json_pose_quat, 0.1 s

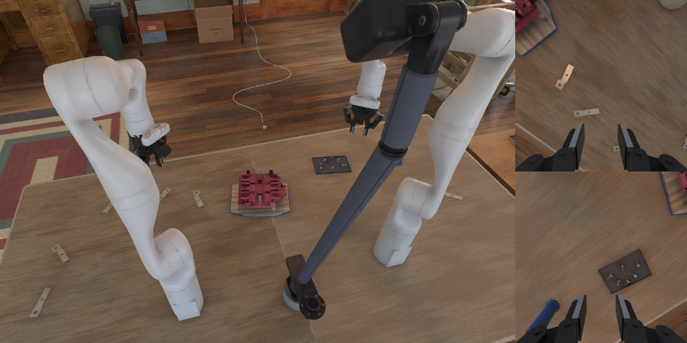R 418 -351 245, 0 -1 -100, 61 79 -1, 34. L 407 359 260, 0 0 -100, -66 75 0, 38. Camera -408 223 989, 68 -17 -71, -25 -97 -1
{"right": {"position": [0.418, -0.351, 0.245], "rotation": [0.000, -0.323, -0.946, 0.004], "gripper": 0.034}, "left": {"position": [0.407, 0.359, 0.260], "rotation": [0.002, 0.352, -0.936, 0.000], "gripper": 0.038}}

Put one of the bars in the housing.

{"right": {"position": [0.390, -0.397, 0.228], "rotation": [0.000, -0.420, -0.907, 0.006]}, "left": {"position": [0.380, 0.404, 0.242], "rotation": [0.002, 0.455, -0.890, 0.000]}}
